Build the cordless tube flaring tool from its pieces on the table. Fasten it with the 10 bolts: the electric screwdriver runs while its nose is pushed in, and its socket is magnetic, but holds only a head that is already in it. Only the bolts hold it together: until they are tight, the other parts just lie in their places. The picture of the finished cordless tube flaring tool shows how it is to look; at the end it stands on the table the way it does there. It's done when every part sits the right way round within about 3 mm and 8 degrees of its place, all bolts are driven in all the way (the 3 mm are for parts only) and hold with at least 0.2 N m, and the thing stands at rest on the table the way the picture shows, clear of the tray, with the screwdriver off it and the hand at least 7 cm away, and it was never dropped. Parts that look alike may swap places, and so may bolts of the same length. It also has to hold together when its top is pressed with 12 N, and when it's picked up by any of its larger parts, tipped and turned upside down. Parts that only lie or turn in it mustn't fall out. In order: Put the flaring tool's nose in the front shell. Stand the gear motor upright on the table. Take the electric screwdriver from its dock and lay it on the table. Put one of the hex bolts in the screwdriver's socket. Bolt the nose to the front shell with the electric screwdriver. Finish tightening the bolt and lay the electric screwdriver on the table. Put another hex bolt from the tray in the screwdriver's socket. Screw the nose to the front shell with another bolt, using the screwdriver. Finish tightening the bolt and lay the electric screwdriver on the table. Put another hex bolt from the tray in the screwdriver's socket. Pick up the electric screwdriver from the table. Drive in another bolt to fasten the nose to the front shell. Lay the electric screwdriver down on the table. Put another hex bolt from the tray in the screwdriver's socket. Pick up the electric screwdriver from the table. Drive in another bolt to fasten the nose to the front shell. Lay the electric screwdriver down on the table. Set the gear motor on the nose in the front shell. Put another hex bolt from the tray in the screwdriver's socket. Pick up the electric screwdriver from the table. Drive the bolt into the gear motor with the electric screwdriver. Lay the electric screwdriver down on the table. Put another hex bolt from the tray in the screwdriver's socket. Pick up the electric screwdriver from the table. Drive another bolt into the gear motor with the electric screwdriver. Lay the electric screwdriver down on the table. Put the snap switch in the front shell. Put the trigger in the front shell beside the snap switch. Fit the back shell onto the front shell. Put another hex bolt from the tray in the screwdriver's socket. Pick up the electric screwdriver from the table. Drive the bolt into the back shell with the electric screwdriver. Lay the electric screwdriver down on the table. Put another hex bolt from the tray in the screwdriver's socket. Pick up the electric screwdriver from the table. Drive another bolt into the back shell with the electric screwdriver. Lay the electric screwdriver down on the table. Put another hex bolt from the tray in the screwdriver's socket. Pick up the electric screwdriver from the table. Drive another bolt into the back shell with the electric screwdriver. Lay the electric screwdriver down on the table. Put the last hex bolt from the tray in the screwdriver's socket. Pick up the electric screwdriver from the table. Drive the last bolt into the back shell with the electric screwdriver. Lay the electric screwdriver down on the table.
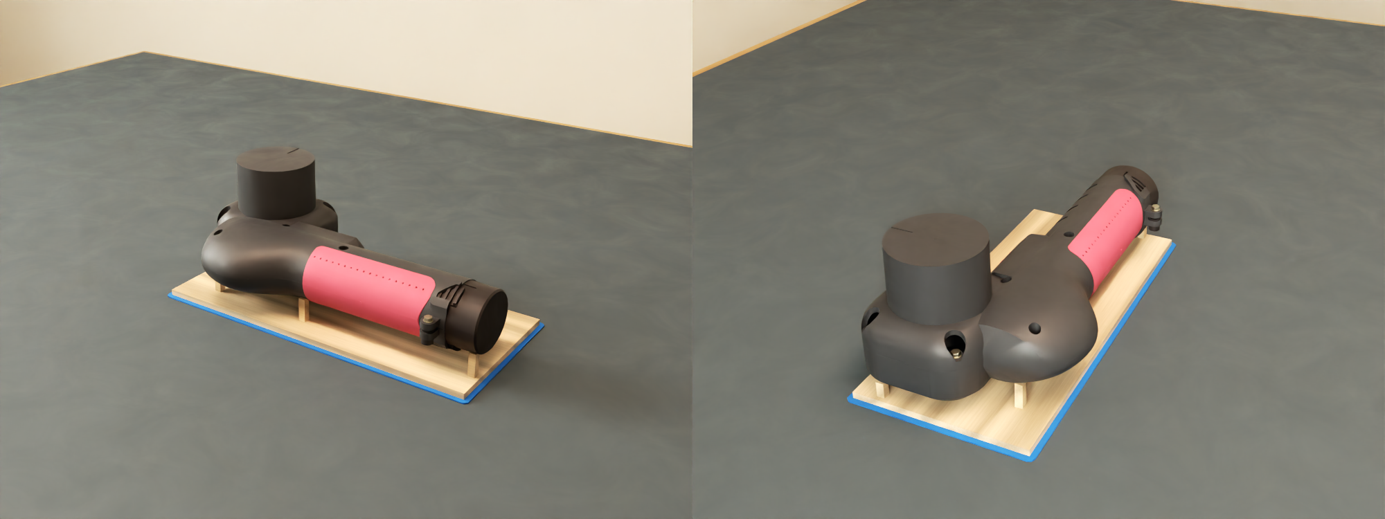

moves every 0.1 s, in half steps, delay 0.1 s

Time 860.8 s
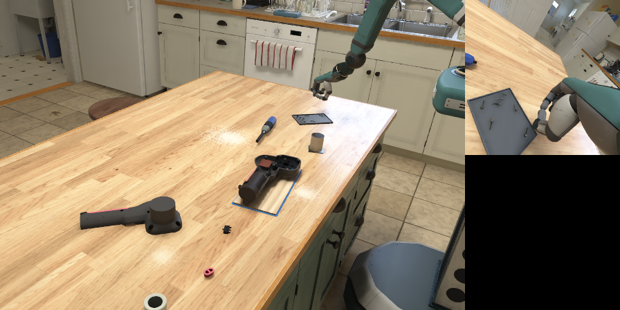C528 R598643650490600498441496581002t518533605i518558606m506543573e644510606

Rt500498501m500500501
hold
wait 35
R496504498t500497500i500503500
R489510489496502504500
R480518478493506505500
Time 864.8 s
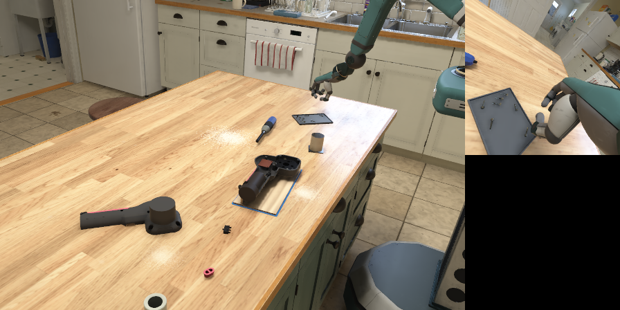C528 R597644649490599497442496581008t518530606i518564608m506543574e644511606

R471522469491508509500
R463526463489508511500
R460530458489508511500
R462532456487508511500
R462532452487508509500
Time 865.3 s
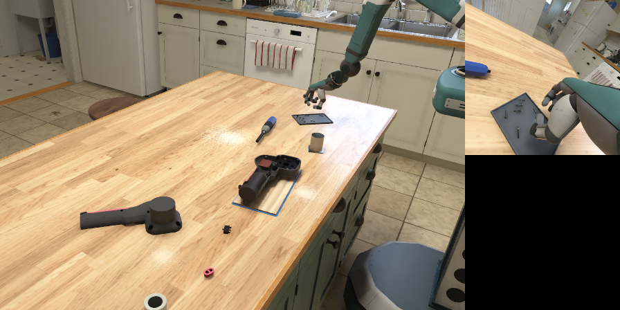C528 R589650640482598489448499585010t518529606i518565608m506543574e638516604

R460534452487508509500
R464540457489508509500
R473540465491506507500
R486532481
R495520491
